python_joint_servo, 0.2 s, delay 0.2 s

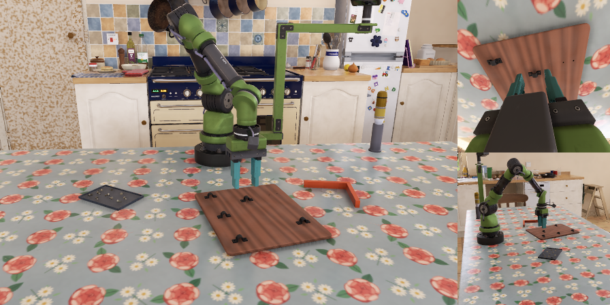R joints 41 35 59 119 155 -57 44, 357 48 58, 0 0 -100, -23 97 0, 44. Camera 1259 -83 433, -95 9 -31, 9 100 1
arm.servo_j([0.714, 0.609, 1.033, 2.072, 2.703, -1.001, 0.773])
arm.gripper.move(0.044)

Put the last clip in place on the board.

arm.servo_j([0.683, 0.638, 1.002, 2.060, 2.671, -0.986, 0.788])
